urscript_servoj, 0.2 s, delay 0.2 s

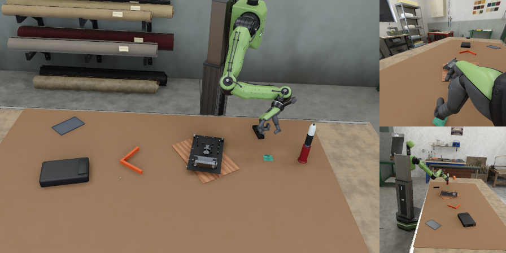R joints -1 51 102 -113 146, 373 -581 908, 33 -48 -81, -77 -64 6, 31, tips 16 15 107, 16 79 107, 6 43 74, -10 40 66. Torso joints 705. Base. Camera 534 -1981 1953, -31 74 -60, 91 41 4
servoj([-0.0106, 0.8964, 1.7775, -1.9683, 2.5568])
rq_move(174)
set_thumb([0.016, 0.015, 0.107])
set_index([0.016, 0.079, 0.107])
set_middle([0.006, 0.043, 0.074])
set_ring([-0.010, 0.040, 0.066])
set_torso([0.705])
set_base([0.000, 0.000, 0.0000])

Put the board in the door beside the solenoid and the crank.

servoj([0.1722, 0.7324, 1.4582, -2.0001, 2.4661])
rq_move(175)
set_thumb([0.016, 0.016, 0.107])
set_base([0.000, 0.000, -0.0004])
